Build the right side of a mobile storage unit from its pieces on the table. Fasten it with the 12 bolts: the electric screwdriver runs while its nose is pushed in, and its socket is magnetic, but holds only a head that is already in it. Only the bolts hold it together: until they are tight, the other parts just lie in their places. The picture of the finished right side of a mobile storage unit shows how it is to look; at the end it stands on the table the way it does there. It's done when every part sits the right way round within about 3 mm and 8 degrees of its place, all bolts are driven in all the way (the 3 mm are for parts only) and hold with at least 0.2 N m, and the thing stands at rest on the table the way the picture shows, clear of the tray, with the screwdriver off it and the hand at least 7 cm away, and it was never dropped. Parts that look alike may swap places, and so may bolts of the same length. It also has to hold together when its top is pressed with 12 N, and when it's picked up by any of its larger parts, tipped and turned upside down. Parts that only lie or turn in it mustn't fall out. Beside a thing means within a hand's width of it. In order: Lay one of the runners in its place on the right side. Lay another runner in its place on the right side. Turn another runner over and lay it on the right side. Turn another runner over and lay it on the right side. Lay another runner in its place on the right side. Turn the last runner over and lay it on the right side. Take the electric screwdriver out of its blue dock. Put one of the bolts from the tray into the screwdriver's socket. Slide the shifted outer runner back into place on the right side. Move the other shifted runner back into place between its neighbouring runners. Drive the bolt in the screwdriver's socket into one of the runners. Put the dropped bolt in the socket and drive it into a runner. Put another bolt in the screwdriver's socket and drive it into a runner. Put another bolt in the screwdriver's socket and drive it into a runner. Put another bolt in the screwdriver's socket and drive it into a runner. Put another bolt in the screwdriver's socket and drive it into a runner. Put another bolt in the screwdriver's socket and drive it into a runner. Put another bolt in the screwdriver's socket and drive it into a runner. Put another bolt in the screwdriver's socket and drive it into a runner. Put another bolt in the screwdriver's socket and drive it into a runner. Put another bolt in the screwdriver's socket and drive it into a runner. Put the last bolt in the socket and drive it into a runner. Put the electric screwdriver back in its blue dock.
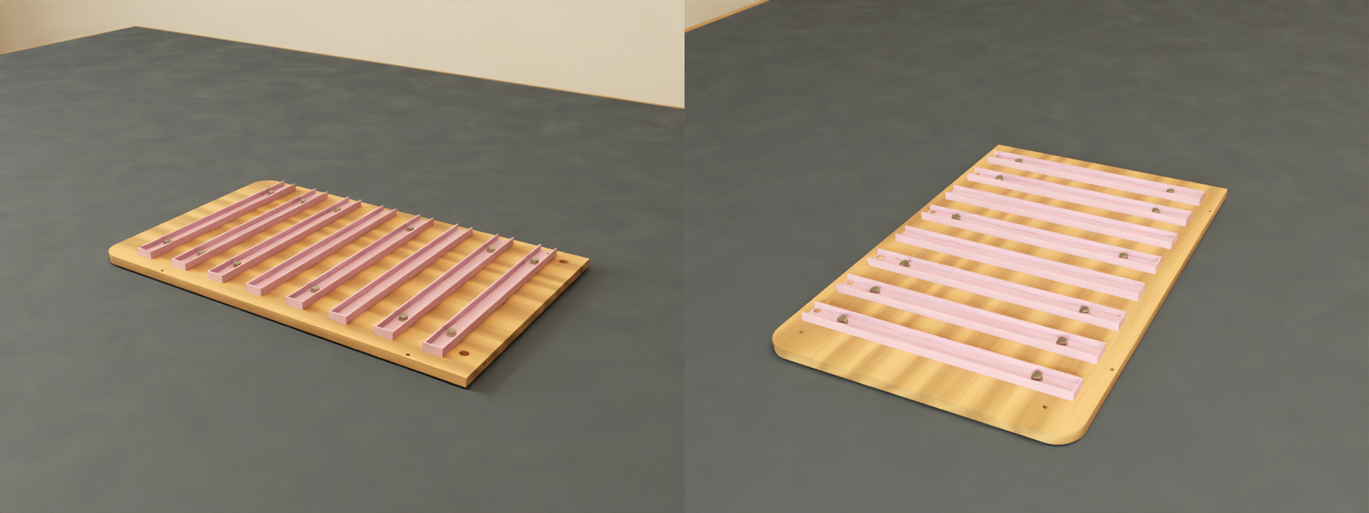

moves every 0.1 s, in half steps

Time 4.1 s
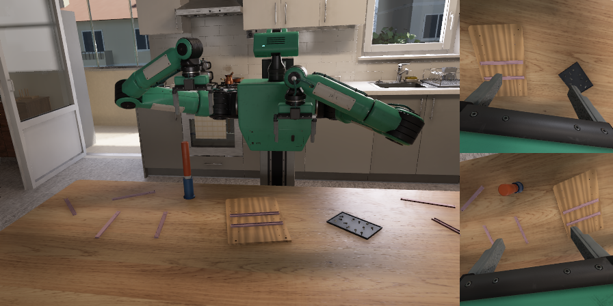C518 R468562543500600500599500483110e399548589 L553587528500600500598500483110e634572509

R502498502 L502498502
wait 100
E501494
E503475
E505453
E505443
E504454
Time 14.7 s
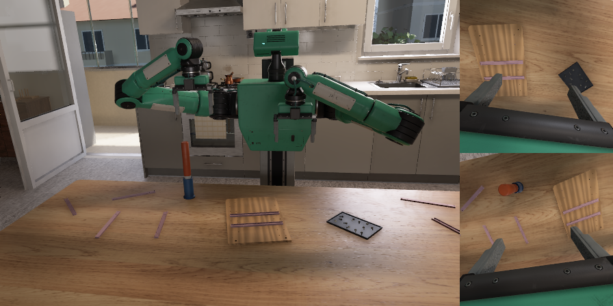C518 R468562543500600500599500483110e399548589 L553587528500600500598500483110e634572509

hold
hold
hold
hold
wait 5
R502494502 L502496502
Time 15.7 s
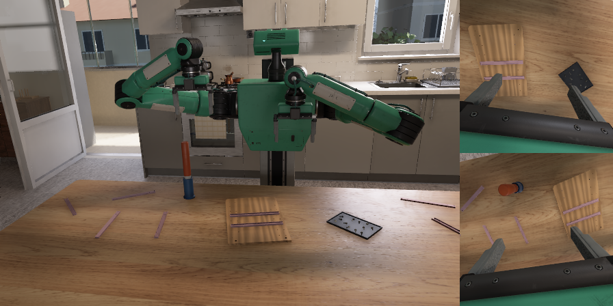C518 R468562543500600500599500483110e399548589 L553587528500600500598500483110e634572509

R502486502e502488498 L502486502
R503474504e500476498 L502474502
R503464504e500466498 L501464504
R503456504e500458498 L501456504e500460500
R502446502e502448498 L502448502e500450500
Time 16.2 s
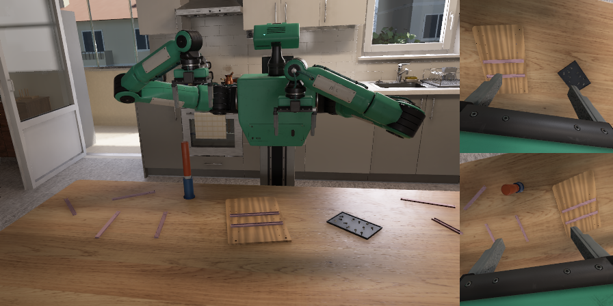C518 R468555543500600500599500483110e399541589 L553580528500600500598500483110e634565509

R502438502e502438498 L502438502e502440500
R502432502e500432498 L502432502e502434500
R503428504e499430496 L502428502e500432500
R503424504e497426494 L502424502e500430500
R502422502e495422493 L502424502e500428500
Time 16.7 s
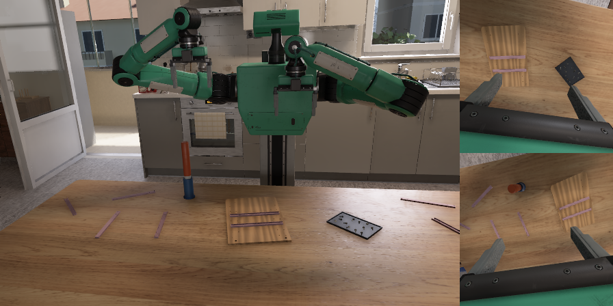C518 R468537543500600500599500483110e400524590 L553562528500600500599500483110e634547509

R502424502e492422491 L503426504e502428500
R502428502e490424490 L502428502e502430500
R502434502e488428488 L502434502e502438498
R502440502e485434486 L502440502e500444498
R503448504e485440484 L502450502e499452496
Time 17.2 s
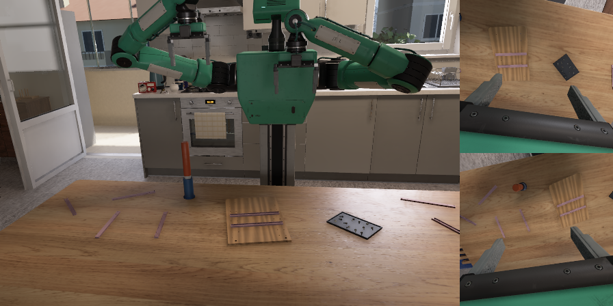C518 R468519543500600500599500483110e401507591 L553544528500600500598500483110e634529509

R503458504e483450485 L502458502
R502468502e483460485 L503468504
R502480502e483470485 L503480504
R500490502e485484486 L502490502e497498496
Re488492488 L502496502
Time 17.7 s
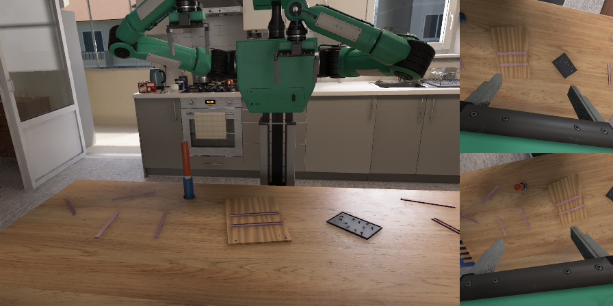C518 R468512543500600500599500483110e400499590 L553537528500600500599500483110e635521509

hold
R503498504
hold
hold
hold
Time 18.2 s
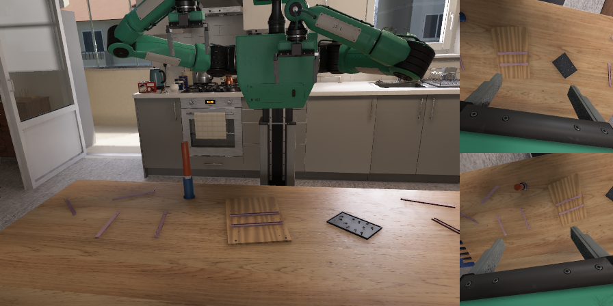C518 R467512543500600500599500483110e399499590 L553537528500600500598500483110e635521509

hold
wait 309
L498500500499498504500
L493502495499496508500
L488504492498494513500
L483506487499492516500
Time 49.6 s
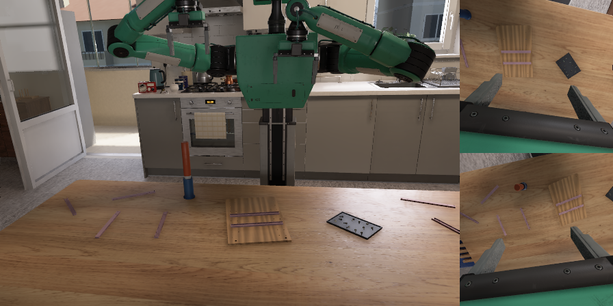C518 R467512543500600500599500483110e399499590 L551538527495600499599505485110e636523509

L479508483498488523500
L473506476497486527500
L469504471495484531500e526526510
Re502500498 L467502463494482536500
L466498457491480540500e537534514
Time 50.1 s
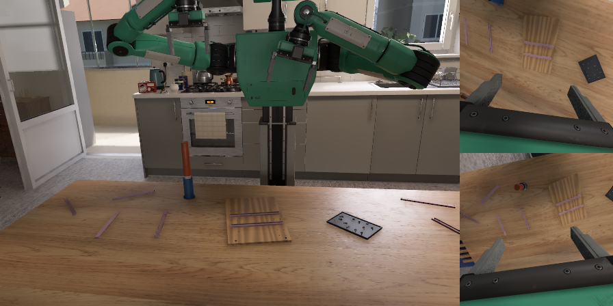C518 R467512543500600499599500483110e399498590 L543539520470595494596529498110e641529511

L467494449490480544500
L467480441486478549500e542534519
L472480436485478551500
L480468430483478552500e545544525
L489460425479478552500
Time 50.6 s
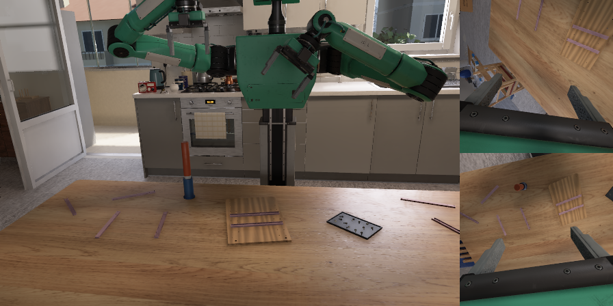C518 R467512543500600500599500483110e399499590 L536536506440576478577563508110e651540516

L499452425473480555500e551544534
L512444429469482554500
L525436435465484553500e554542543
L537432443460486552500e555538547
L547430455455490546500e556536551
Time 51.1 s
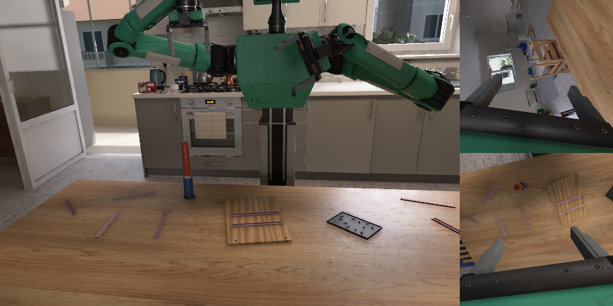C518 R468512543500600500599500483110e399498590 L539520485418527450534594494110e665550526

L555430468448494542500e554536551
L562432481439496533500e554528553
L566442493431498522500e552524554
L565454503422498508500e550514552
L560472508413496493500
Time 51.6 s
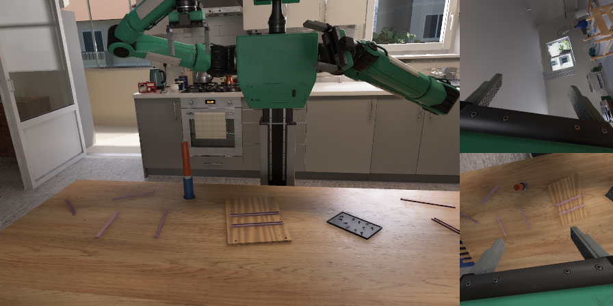C518 R468512543500600500599500483110e399499590 L555505480418477448513581443110e679556540

L551496511409496477500
L543520511409494465500
L538546508409494455500e535486537
L534568506411496447500
L535592504414498440500e528486532
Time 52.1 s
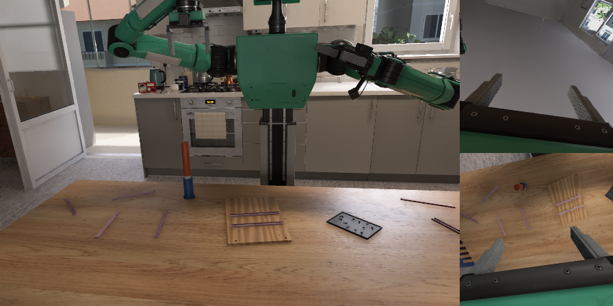C518 R468512543500600500599500483110e399499590 L566513482409471469531506405110e689553551

L541608501420502435500e526486530
L548628498427506430500
L562640495434510426500e523478528
L576646493444514425500e521484527
L592648492452516423500
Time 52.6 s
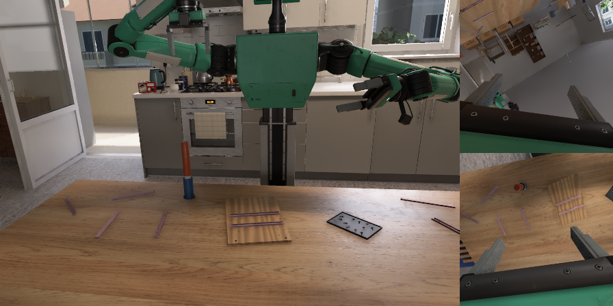C518 R468512543500600500599500483110e399498590 L580547481403516482503434425110e696549559

L608646493460518424500e519480525
L623638495466520425500
L634628499475520427500e516484522
L642612501482520430500
L645598505490520431500
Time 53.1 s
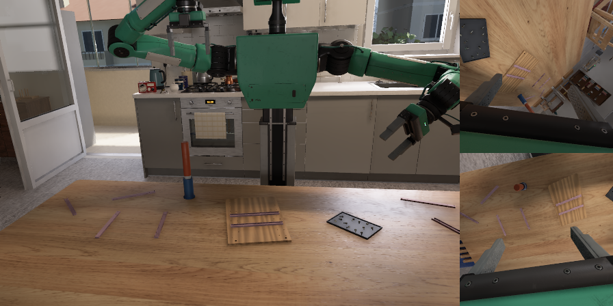C518 R468512543500600500599500483110e399499590 L613583479429569486445433450110e701543566

L646580509495518436500e509488515
L642566514498516441500
L635552517501514447500
L625538519504512451500
L611526519507510456500
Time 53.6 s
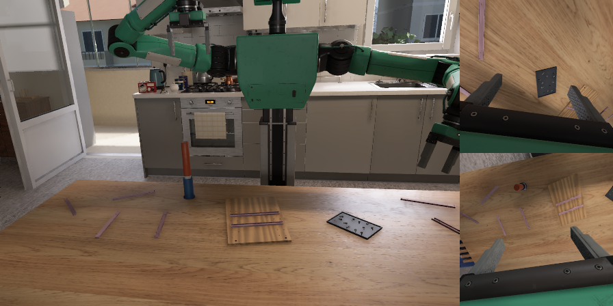C518 R468512543500600500599500483110e399499590 L650600482471596492412471462110e704538571

L599518519508508462500
L582512518507506470500
L564506515506504477500
L549502514505504481500
L534500510504502487500
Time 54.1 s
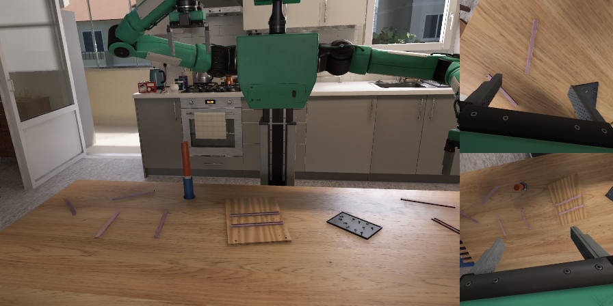C518 R468512543500600500599500483110e399499590 L670603486495600499406495465110e705536573

L517498507501502494500
hold
L498498502500500498500
hold
hold
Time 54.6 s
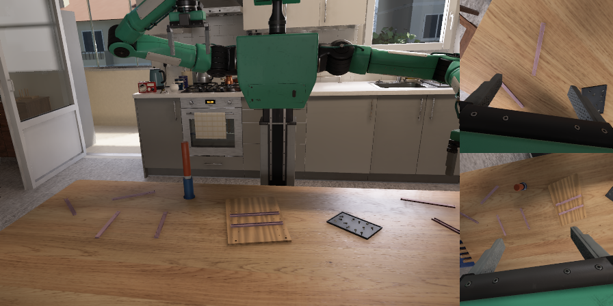C518 R468512543500600500599500483110e399499590 L674604487500600500406500466110e706535574

hold
L498496502
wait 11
R498500502
R496512501e497498507 L498510500
R494530499e493496517 L500526498500500500460e495520493
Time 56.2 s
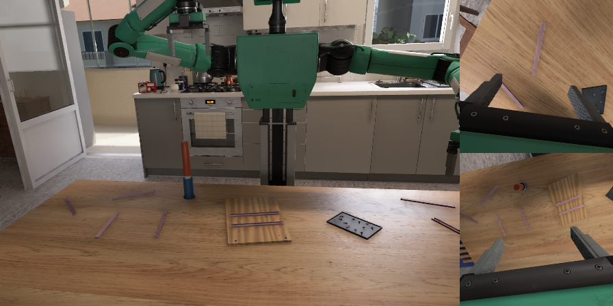C518 R468514542500600500599500483110e399499590 L674605486500600500406500466110e705535574

R489558494e489498530 L501550496500500500460
R484582489500498500460 L503572495500500500460
R480598487500498500460e484534523 L503588493500500500463
R478606488500496500460 L505598491500500500500
R478610490498496500465 L505596491
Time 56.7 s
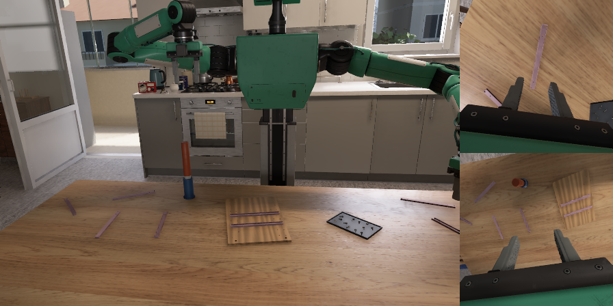C518 R463538539500600500599500485048e395504597 L675627484500600501406500466042e703545570

R480612489498496500500 L505586493
R480612491498496498500e489540516 L503564495
R480610491500494498500 L501542496
R478610492500494500500 L500522498
R478614488498494500500
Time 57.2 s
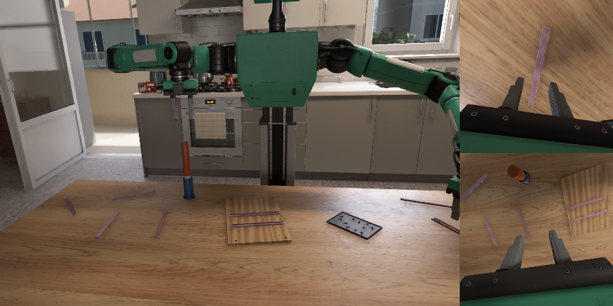C518 R459565536500600500599500490042e392516601 L675640483500600501406500466042e699552567

R477612486498496500500
R477612486498496500500
R477610486498494500500e501528494
R477610484498494500500
R477608486498494500500
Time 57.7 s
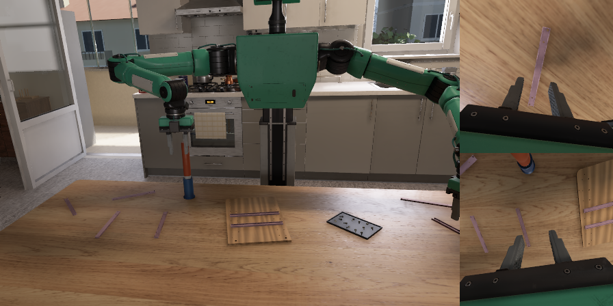C518 R452598531500600499600500495042e392525601 L675640483500600500406500466042e699552567

R480610489
R480610491500496500500
R482610489500494500500e510532476
R477606486
R472604481498496500500
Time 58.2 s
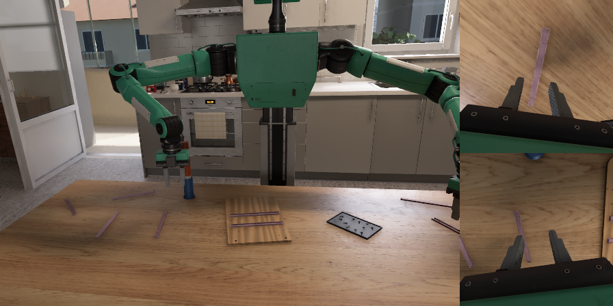C518 R447627527500600500600500499042e394534596 L675640483500600500406500466042e699552567

R459586473
R449562462
R451536466
R465520476
R480508487
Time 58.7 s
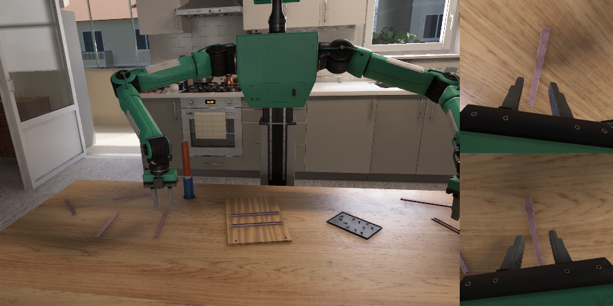C518 R436640519500600500600500500042e397540592 L675640483500600500406500466042e699552567

hold
hold
hold
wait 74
R498500500500500500488 L500496502
R495514497 L500482502
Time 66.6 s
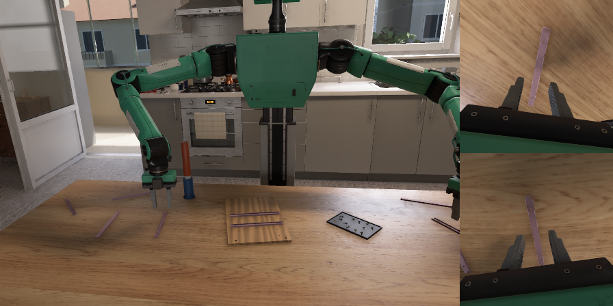C518 R436640519500600499600500500030e397540591 L676640483500600500406500466042e699552567

R495530495 L500466500
R495544495 L502474489
R495548495500502498500e512520478 L504494479
R498542498 L504514477
R498530498 L501524484
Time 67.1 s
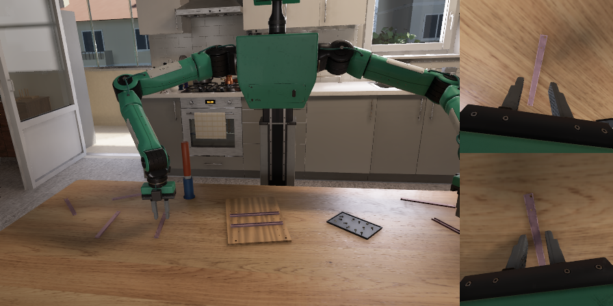C518 R435651517501600500600499499030e399544587 L676637479500600501406500466042e698553565

R498514502 L501518494
hold
R500498502
hold
R500500502500500500482
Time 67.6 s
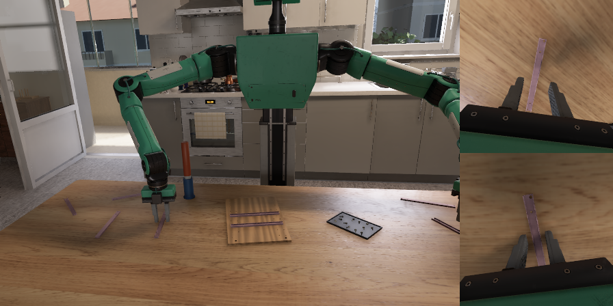C518 R435653517501600499600499499030e400545587 L676640478500600500406500466042e697555564

R500498502
hold
R498498500
hold
hold
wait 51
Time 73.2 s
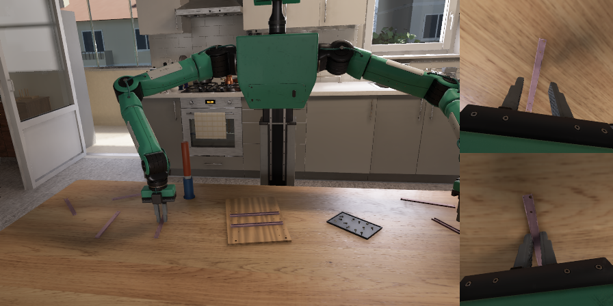C518 R435653517501600500600499499013e400545587 L676640478500600500406500466042e697555564

Re503486485
Re506470475
R500498502e509464468
Re511464468
Re512464465
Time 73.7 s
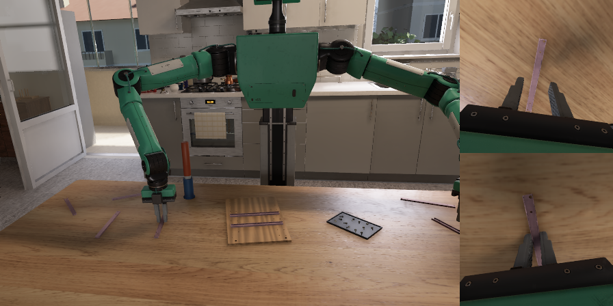C518 R435653517501600499600499499013e401538582 L676640478500600500406500466042e697554564

Re514462463
Re513472471
hold
hold
hold
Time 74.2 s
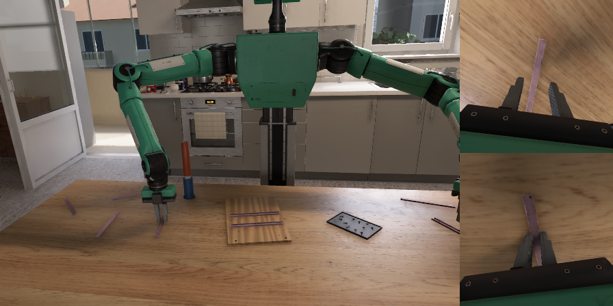C518 R435653517501600500600499499013e403532577 L676640478500600500406500466042e697554564

hold
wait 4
L498500502500502500488
R500488502e495504507 L498512502
R500474500e489504518 L500530502
R511454504500508500500 L501544504
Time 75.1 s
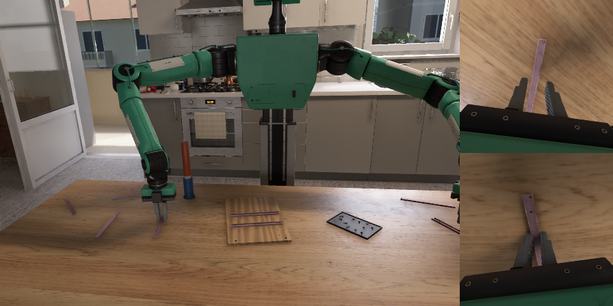C518 R435650517501600500600499499013e402533579 L676643478500600501406500467030e696556564

R526442510500516500500 L500550502
R558448520500530500500 L500544502
R589464531500544500500 L500528500
R604482537500554500500 L500512500
R608494536500560500500 L498504500500500500482
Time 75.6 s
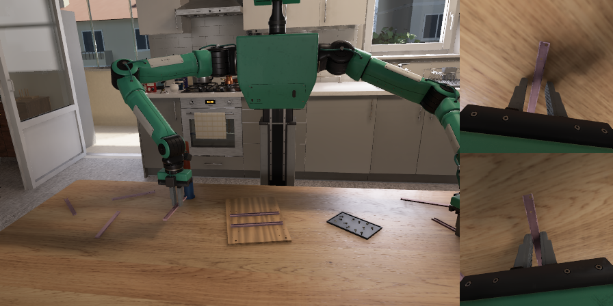C518 R452640523500600499595499469013e401529579 L677653478500600501406500467030e693561562

R608498538500564500500
R609498540500566500500
R608496538500568500500 L500496502
R610498536500568498500e542532450
R607498534500568498500
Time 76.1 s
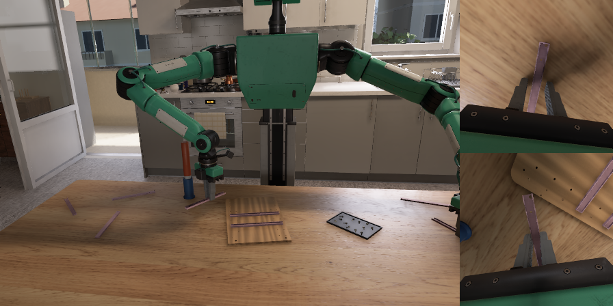C518 R480639532500600499561499421013e409537569 L677653478500600501406500467020e693561562

R608498536500566498500 L498498502
R606500538500560500500
R608500538500554500500
R608504538500546498500e569552451
R600510537500536498500
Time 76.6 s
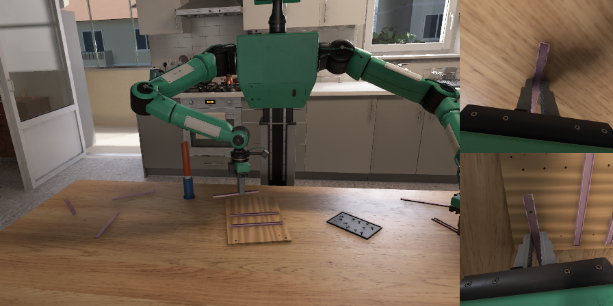C518 R509640541500600499514499401013e424550556 L677653478500600501406500467013e693561562

R578522529500520500500
R552536519
R524536508
R507528505
R498516502
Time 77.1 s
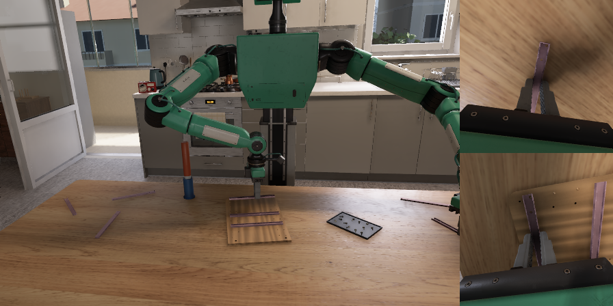C518 R522647545500600500505500400013e435559552 L677653478500600501406500467013e693561562

hold
hold
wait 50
R498500502500502500500
R496506501500504500500
R496508499
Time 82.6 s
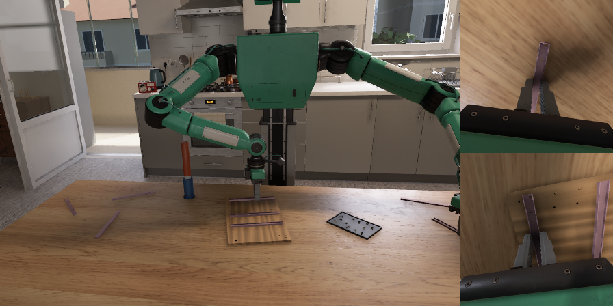C518 R521649545500600500504500400013e435560552 L677653478500600501406500467013e693561562

R498506500
R498504502
R500504502
R498504502
R498504502
